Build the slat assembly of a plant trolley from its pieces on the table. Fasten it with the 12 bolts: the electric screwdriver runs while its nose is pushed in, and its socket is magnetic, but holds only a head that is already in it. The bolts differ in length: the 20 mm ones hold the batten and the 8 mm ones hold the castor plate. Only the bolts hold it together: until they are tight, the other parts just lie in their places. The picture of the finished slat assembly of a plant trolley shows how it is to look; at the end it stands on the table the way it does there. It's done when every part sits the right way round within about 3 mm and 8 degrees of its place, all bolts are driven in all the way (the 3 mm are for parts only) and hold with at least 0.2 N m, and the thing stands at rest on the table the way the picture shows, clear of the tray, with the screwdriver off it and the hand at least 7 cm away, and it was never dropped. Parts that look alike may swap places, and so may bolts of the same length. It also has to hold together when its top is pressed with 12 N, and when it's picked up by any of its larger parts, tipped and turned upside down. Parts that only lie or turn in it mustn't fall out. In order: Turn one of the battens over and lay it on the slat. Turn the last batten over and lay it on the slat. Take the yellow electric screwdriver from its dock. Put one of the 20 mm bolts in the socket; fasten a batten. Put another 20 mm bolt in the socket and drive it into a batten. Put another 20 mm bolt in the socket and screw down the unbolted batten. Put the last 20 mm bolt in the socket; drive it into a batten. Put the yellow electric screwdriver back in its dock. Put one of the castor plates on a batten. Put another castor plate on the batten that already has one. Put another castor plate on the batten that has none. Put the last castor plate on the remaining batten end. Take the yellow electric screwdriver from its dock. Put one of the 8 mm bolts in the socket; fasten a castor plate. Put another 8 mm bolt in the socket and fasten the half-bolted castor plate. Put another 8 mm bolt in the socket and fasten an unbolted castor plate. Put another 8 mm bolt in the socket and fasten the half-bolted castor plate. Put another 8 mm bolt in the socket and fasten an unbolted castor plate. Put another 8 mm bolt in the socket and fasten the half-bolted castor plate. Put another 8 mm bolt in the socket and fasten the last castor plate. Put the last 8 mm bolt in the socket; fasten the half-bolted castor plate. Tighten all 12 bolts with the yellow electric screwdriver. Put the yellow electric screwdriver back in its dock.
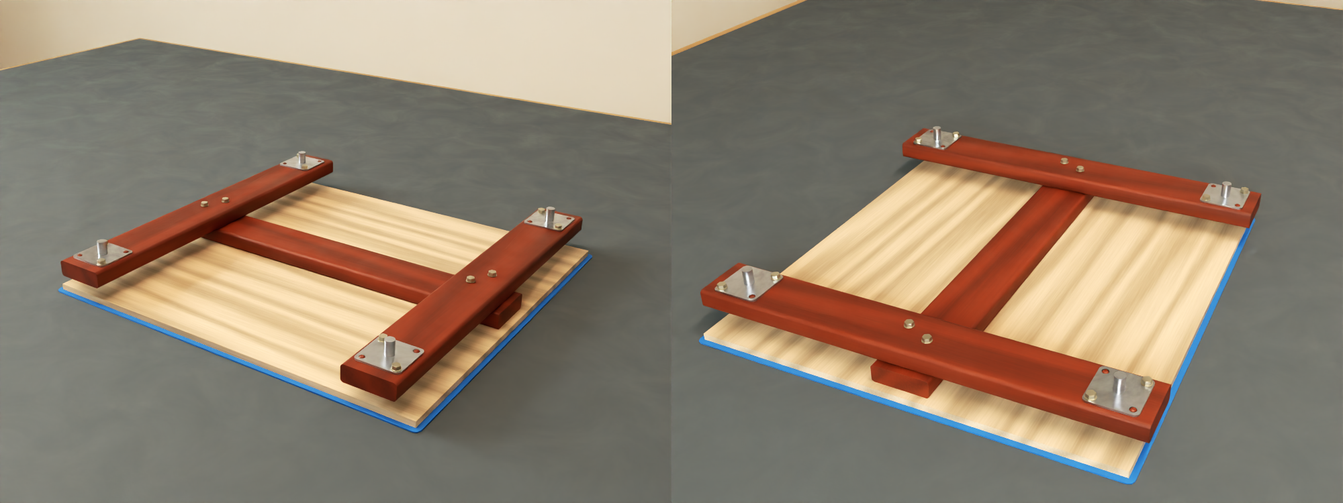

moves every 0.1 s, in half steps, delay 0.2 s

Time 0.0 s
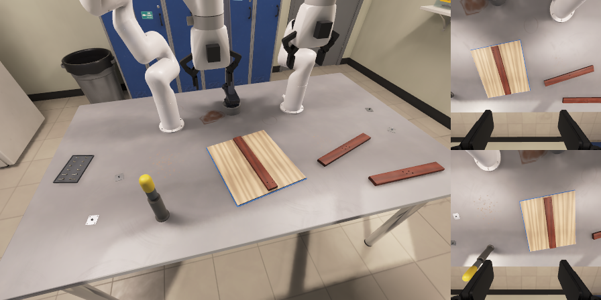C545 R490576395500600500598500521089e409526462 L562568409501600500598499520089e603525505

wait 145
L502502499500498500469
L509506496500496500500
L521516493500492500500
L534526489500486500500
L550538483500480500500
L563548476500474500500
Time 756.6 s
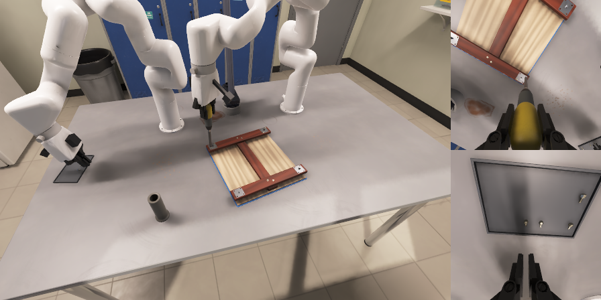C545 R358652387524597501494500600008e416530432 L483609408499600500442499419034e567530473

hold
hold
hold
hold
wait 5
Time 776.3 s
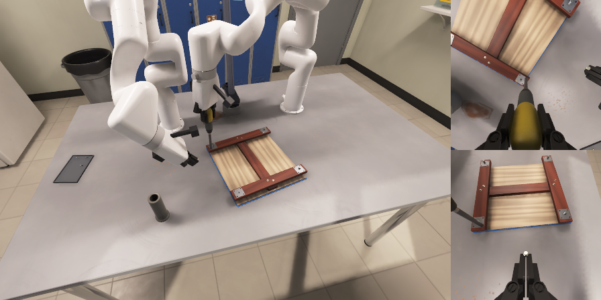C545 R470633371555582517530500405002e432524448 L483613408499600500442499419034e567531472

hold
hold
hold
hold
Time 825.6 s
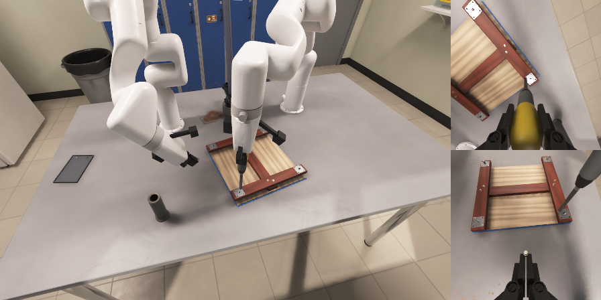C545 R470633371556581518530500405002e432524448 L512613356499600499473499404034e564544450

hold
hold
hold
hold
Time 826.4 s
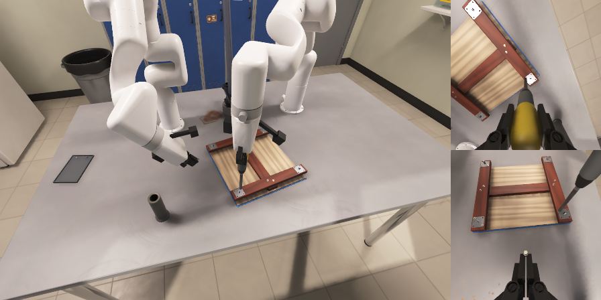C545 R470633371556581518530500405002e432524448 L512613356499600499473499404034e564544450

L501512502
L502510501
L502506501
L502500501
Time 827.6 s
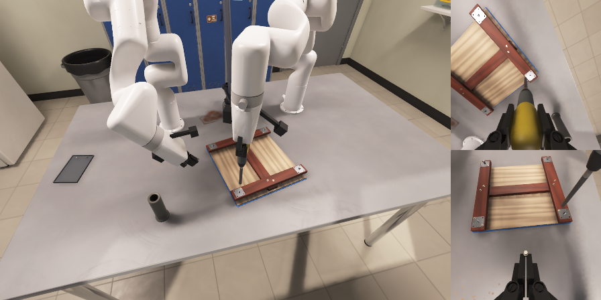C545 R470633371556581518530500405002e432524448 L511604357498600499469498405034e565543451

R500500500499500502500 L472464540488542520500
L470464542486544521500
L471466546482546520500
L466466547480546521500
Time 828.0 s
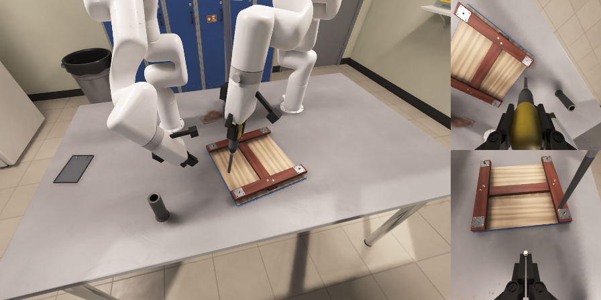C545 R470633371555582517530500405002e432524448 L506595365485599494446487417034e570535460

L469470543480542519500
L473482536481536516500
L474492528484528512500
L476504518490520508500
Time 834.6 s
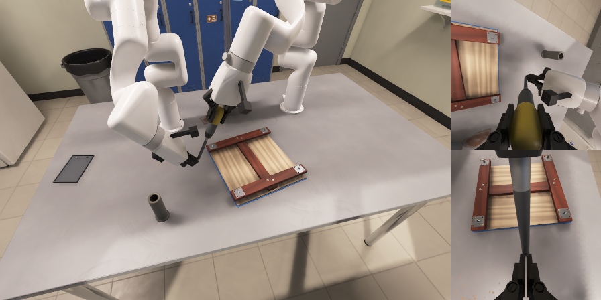C545 R470633371555582517530500405002e432524448 L492593379459590485421457457034e578527474

L500502500526440509500
L498502499528436510500
L498500499528438510500
R500498500501500498500 L498500499528436510500
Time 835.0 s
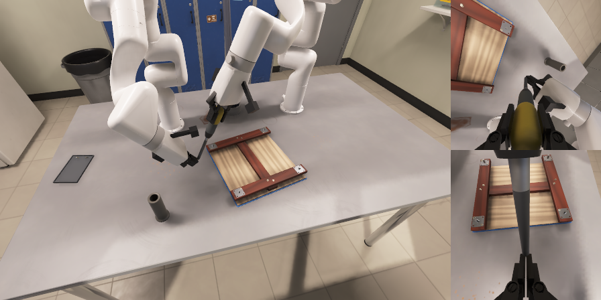C545 R470633371555582517530500405002e432524448 L492593379460590484444462427034e578527474

L500498500528438510500
L500498500528438510500
L500498500525444509500
L500498500517460507500
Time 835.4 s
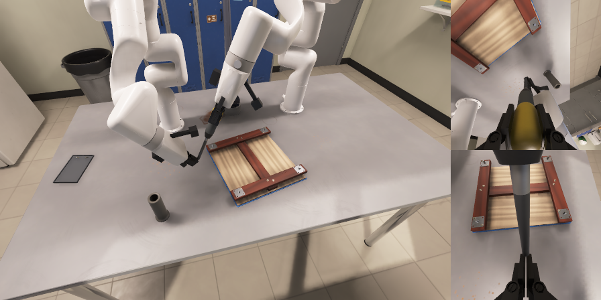C545 R470633371555582517530500405002e432524448 L492593378460590484488478403034e578527474

L501500498509478505500
L500500500502496501500
L500500500498504499500
L500500500
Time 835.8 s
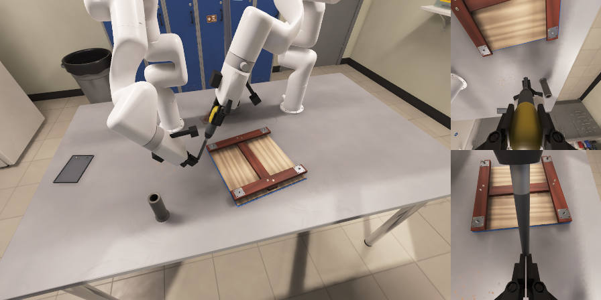C545 R470633371555582517530500405002e432524448 L492593378460590484520491402034e577527474

hold
hold
hold
hold
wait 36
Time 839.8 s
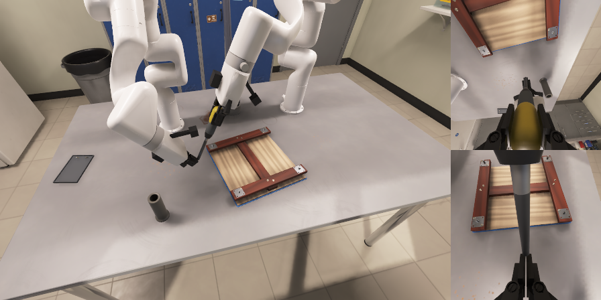C545 R470633371555582517530500405002e432524448 L492593378460590484518490402034e577527474

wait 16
R500500500500500500514
R500500500500500500503
L500498500
R496500501 L500496500
R488502499 L502490499501502498500
R478506496502502501500 L510486494499504496500
R465508499505506504500 L519490482498506493500
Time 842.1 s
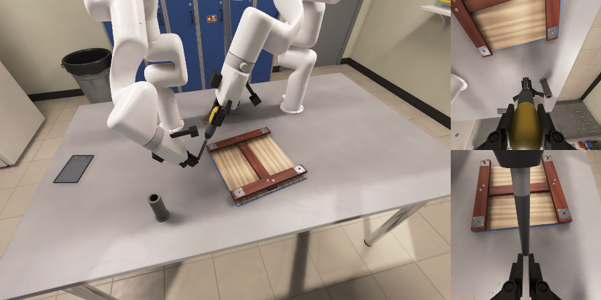C545 R470633371555582517530500405008e432524448 L492594378460590484518490402034e577527474

R449508505511512507500 L528500466497512487500
R433508511516518511500 L535510449498520479500
R422510518519522514500 L541520433498528470500
R411510523522528517492 L545528421501532467500
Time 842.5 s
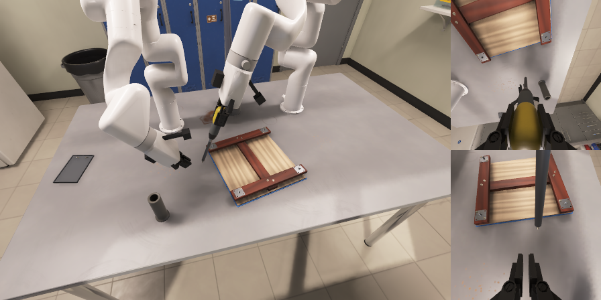C545 R462635371554582518525505403008e431524447 L496592375465593485511488401034e576528472

R407510528526532518500 L545532419503532468500
R401510529528534520500 L537534427504528472500
R400510531527534522500 L525534438506522477500
R405510530527534524500 L515534454507516483500
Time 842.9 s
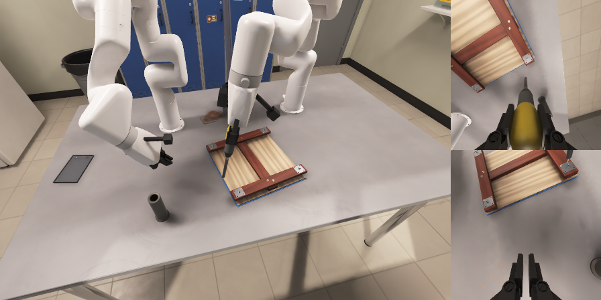C545 R444637375548585521504522403008e429524449 L505598359486599491486489402034e569538456

R405510530525534523500 L503532474505508489500
R401510529525536523500 L498522485504504495500
R401512529523536523500 L495516495
R403512527522534525500 L499510498
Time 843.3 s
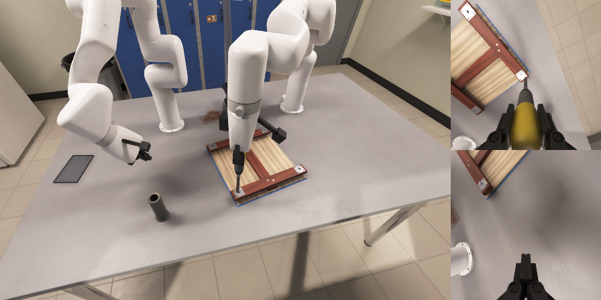C545 R423639382540588526474539412000e426524449 L509606349499600498473497404034e562552443

R402510525520536526500 L498504499500500500500
R398508526520536526500 L500500500
R398510530520536526500
R405510530517536528500
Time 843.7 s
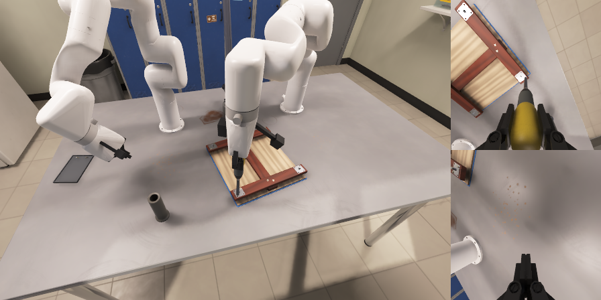C545 R402641388533589530444544430000e424525445 L509609348500600499473498404034e561555441

R402510533517538528500
R404508532515536527500
R407510528515536529500
R405510528513536528500
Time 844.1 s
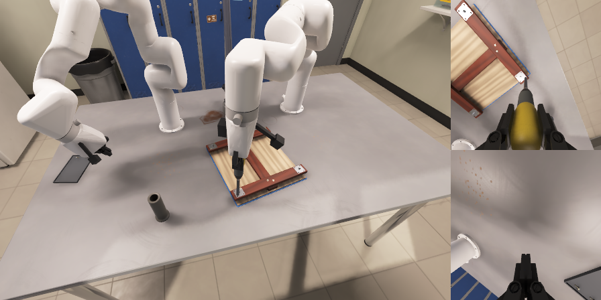C545 R380644394524591535419539456000e420526441 L509609348500600499473498404034e561555441

R403510529511536528500
R402512531510536530500
R410514527509534527500
R419518523508530525500
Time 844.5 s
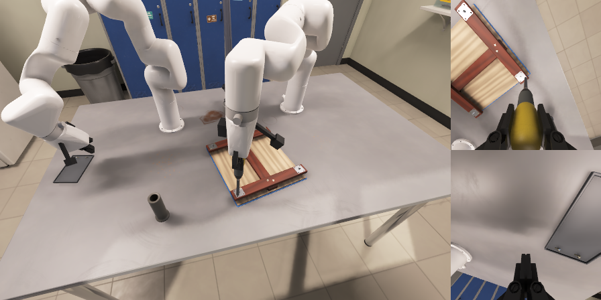C545 R359646401516591538404523485000e416529434 L509609348500600499473498404034e561555441

R433522519506524522500
R455526514504516516500
R471528509502510509500
R486528505501504504500
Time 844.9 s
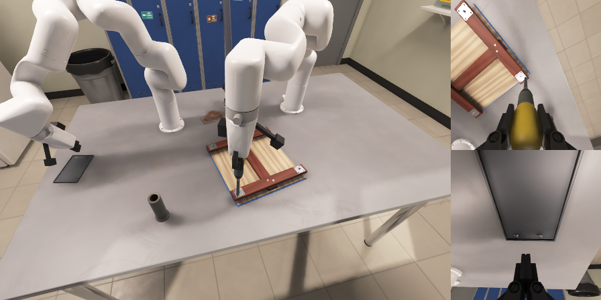C545 R341650406508591542401505509000e411534427 L509609348500600499473498404034e561555441

R496526501
R501518498499500502500
R502512499
R500508494
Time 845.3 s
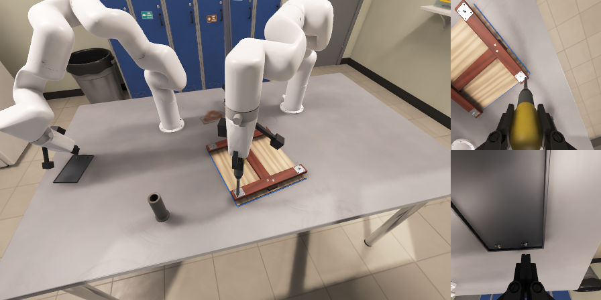C545 R336656408507590542401501513000e408537422 L509609348500600499473499404034e561555441

R500506494
R498500493
R499500489
R497500487
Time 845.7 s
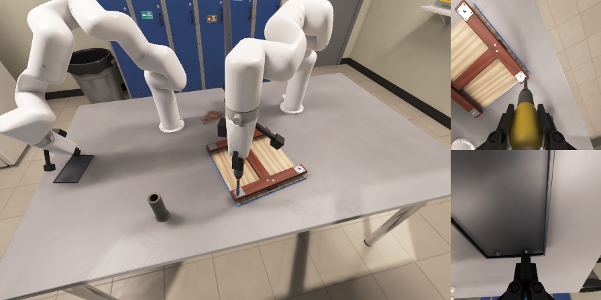C545 R337658407506590542401501514000e408538421 L509609348500600499473499404034e561555441

R498500485
R496500484
R501500504
hold
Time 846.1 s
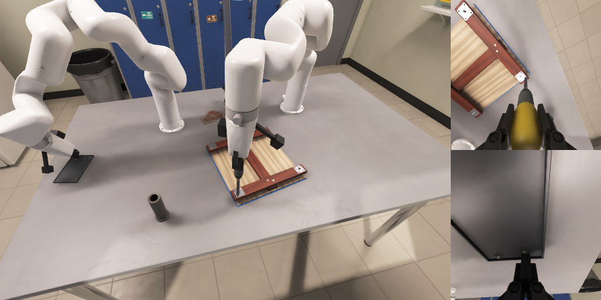C545 R336658404506591542401501514000e407539420 L509609348500600499473499404034e561555441

hold
hold
hold
hold
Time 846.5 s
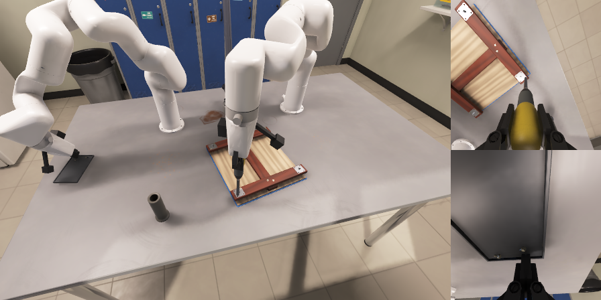C545 R336658405506590542401501514000e407539420 L509609348500600499473499404034e561555441

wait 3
R499500496
R496500491
R497498487
R499498489
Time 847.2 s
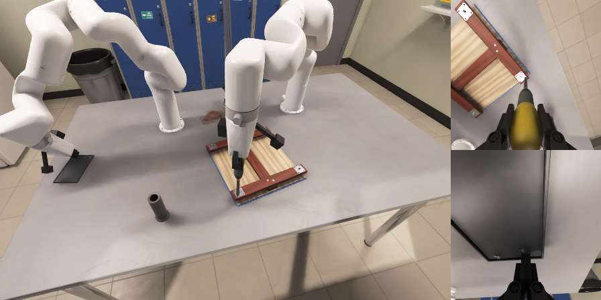C545 R336658404506591542401501514000e407539420 L509609348500600499473499404034e561555441

R501496490
R500494492
R497490495
R498492499
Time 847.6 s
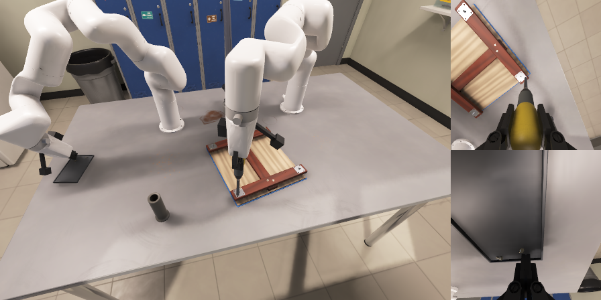C545 R336657402506590542401501514000e407539419 L509609348500600499473499404034e561555441

R499494502
R502496501
hold
hold
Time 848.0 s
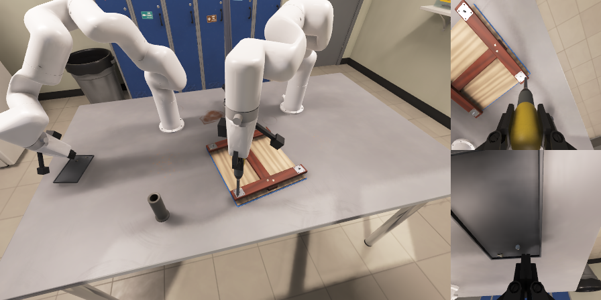C545 R335656402506591542401501514000e407539420 L509609348500600499473499404034e561555441

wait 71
R500498500 L500500500
R500494500 L498500499
R502490501498504501514 L498500501
R505488504495510503509 L499500502
R510484509492518506500 L499502502
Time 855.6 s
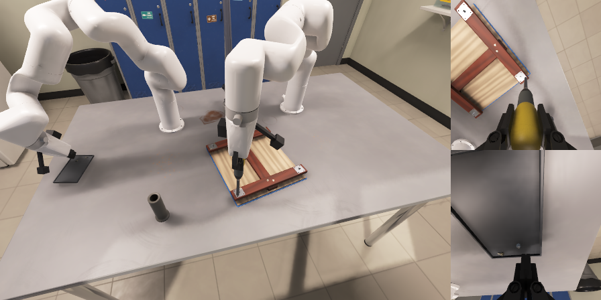C545 R336655402506590542401501514000e408538420 L509609348500600499473499404034e561555441

R515480512485526508500 L500504500
R518480517481536509500 L499506502
R521484520479544509500
R522492518479542507500 L500500500
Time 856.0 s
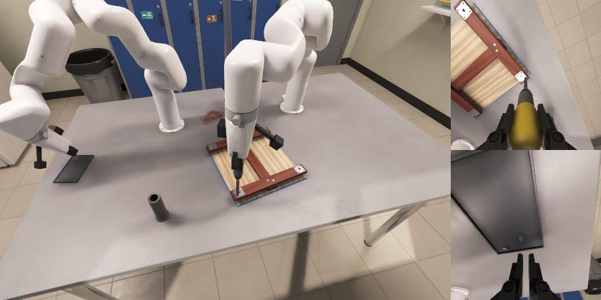C545 R338651403507593535404498526008e410534426 L508610348500600499473499404034e561554441

R518498517482536505500
R515506512487526503500
R509512507492516500500
R505514504498508499500
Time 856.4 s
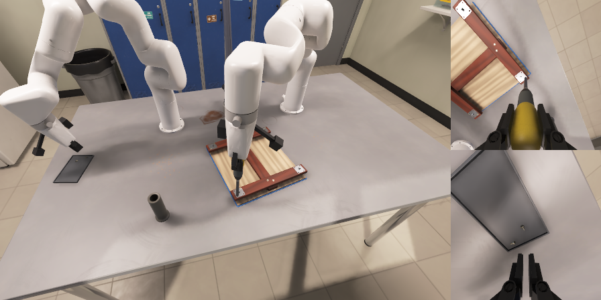C545 R342649407510598518416499554008e413529436 L509611348500600499473499404034e561554442

R501512504
R498506499
R500504500
hold
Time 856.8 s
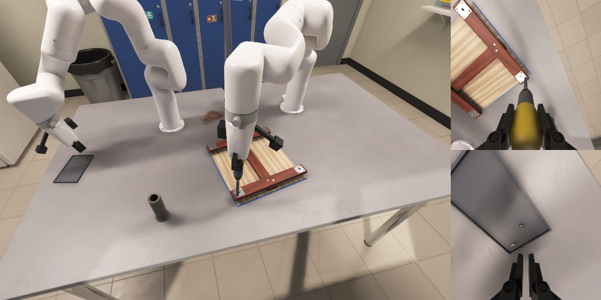C545 R343652408511598514421500561008e413529437 L508611348500600499473499404034e561554442

hold
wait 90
R498500499498498499500
R499500498498494499500 L500500500
R496502493499486502500 L500502500
